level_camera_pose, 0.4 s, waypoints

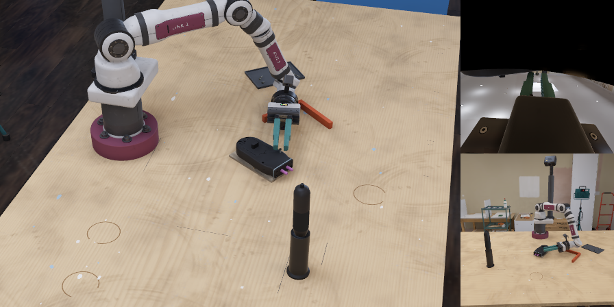R 113 1108 1497, -11 11 -99, 99 0 -11, 13. Camera 1160, -1 60 80, 100 1 0
R528777624489511401599500489013

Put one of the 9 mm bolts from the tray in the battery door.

R528774626489511401599500489013
